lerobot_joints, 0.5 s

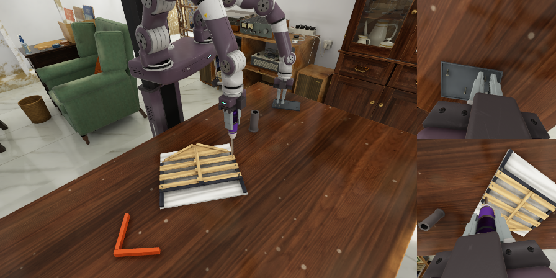R joints 9 29 27 96 1 27 -1, 450 -247 953, 2 0 -100, -15 -99 -1, 35. L joints 15 54 36 67 24 26 -116, 482 259 801, 4 -17 -98, -98 -20 -1, 14. Torso joints 776. Base. Camera 753 -846 1423, -44 64 -63, 84 53 -5
{"right_j1.pos": 8.9, "right_j2.pos": 28.9, "right_j3.pos": 26.6, "right_j4.pos": 96.0, "right_j5.pos": 0.7, "right_j6.pos": 27.2, "right_j7.pos": -1.0, "right_grip.pos": 37, "left_j1.pos": 14.6, "left_j2.pos": 53.9, "left_j3.pos": 36.3, "left_j4.pos": 66.5, "left_j5.pos": 24.0, "left_j6.pos": 25.8, "left_j7.pos": -115.8, "left_grip.pos": 15, "t1.pos": 776.0, "forward.pos": 0.0, "left.pos": 0.0, "turn_left.pos": 0.0}

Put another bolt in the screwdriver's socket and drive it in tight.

{"right_j1.pos": 8.9, "right_j2.pos": 29.1, "right_j3.pos": 26.8, "right_j4.pos": 96.0, "right_j5.pos": 0.7, "right_j6.pos": 26.9, "right_j7.pos": -1.0, "right_grip.pos": 0, "left_j1.pos": 14.6, "left_j2.pos": 53.9, "left_j3.pos": 36.3, "left_j4.pos": 66.5, "left_j5.pos": 24.0, "left_j6.pos": 25.8, "left_j7.pos": -115.8, "left_grip.pos": 15, "t1.pos": 776.1, "forward.pos": 0.0, "left.pos": 0.0, "turn_left.pos": 0.0}
